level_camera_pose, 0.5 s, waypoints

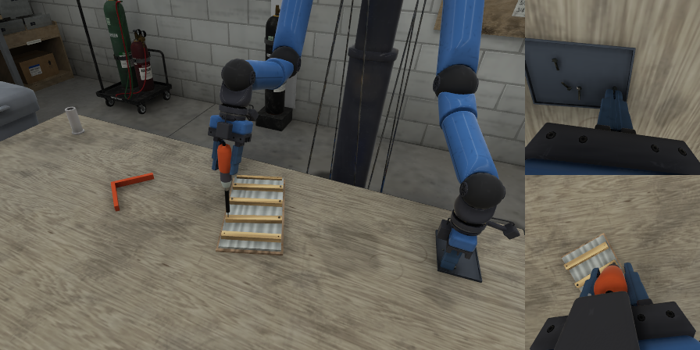R -91 473 701, -16 93 -33, -92 -3 38, 39. L 458 650 550, 1 100 0, -45 1 -89, 2. Base. Camera 665, 0 58 82, 100 -1 0
R477618425484593467408497538039 L614663388501600500455501411002 B500500500

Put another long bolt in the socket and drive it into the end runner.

R477613425484593468408497538001 L614663388501600500455501411000
